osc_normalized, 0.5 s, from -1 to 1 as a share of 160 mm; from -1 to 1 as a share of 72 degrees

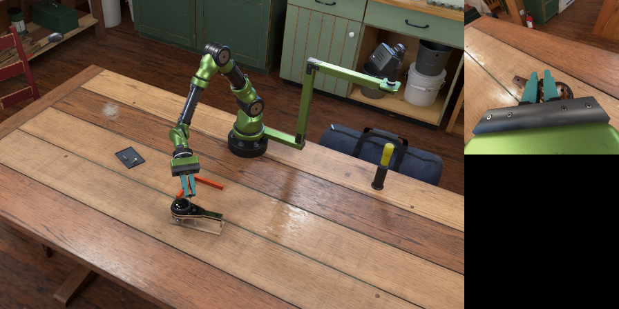R 485 27 144, 64 61 -48, 69 -72 0, 13. Camera 1486 705 1348, -67 -35 -65, -49 87 3

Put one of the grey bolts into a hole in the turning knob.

[0.163, -0.158, -0.034, 0.008, -0.005, 0.000, 1.00]
